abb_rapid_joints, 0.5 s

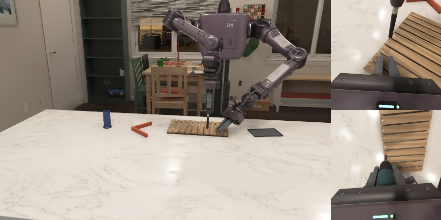R joints 100 12 -120 75 -65 16 65, 547 -67 925, 0 0 -100, -100 0 0, 33. L joints 55 36 -101 84 -6 -3 -119, 520 -6 789, 38 -67 -63, -87 -50 0, 12. Torso joints 776. Base. Camera 1772 -85 1273, -94 -15 -30, -16 99 0
T_ROB_R: MoveAbsJ [100.0,11.6,-120.4,75.1,-64.7,16.5,64.6], vmax, fine, tool0;
T_ROB_R: g_MoveTo 33.1;
T_ROB_L: MoveAbsJ [54.7,35.6,-100.7,84.2,-6.4,-3.4,-119.4], vmax, fine, tool0;
T_ROB_L: g_MoveTo 12.3;
Set_torso [776.2];
Set_base [0.0,0.0,0.0];

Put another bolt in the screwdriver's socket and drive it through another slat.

T_ROB_R: MoveAbsJ [98.9,11.3,-120.7,74.1,-64.0,15.9,64.2], vmax, fine, tool0;
T_ROB_R: g_MoveTo 0.0;
T_ROB_L: MoveAbsJ [54.6,35.3,-100.8,83.7,-6.6,-3.4,-119.4], vmax, fine, tool0;
T_ROB_L: g_MoveTo 12.4;
Set_base [0.0,-0.2,0.0];
